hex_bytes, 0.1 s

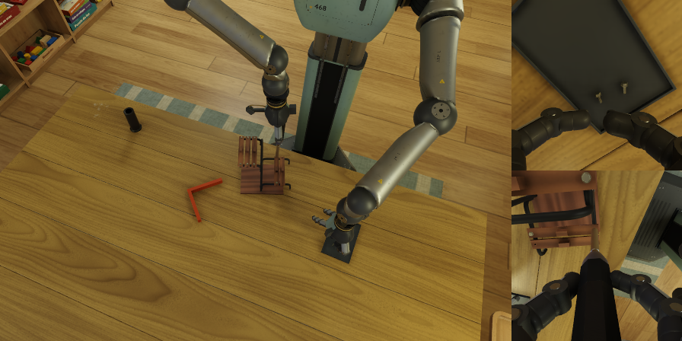R 78 935 736, 9 100 0, 1 -1 100, 21, tips 0 -21 144, 23 77 145, 0 18 145, -23 78 145. L 259 1107 427, 0 100 1, 39 1 -92, 9, tips 0 14 129, 23 -102 129, 0 -12 131, -23 -96 135. Base. Camera 1143, 0 85 53, 100 0 0

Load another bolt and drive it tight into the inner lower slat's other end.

800800800800800800F3A800800800800800800800800800800800800800800800800800800ED7800800800800800800800800800800800800800800800
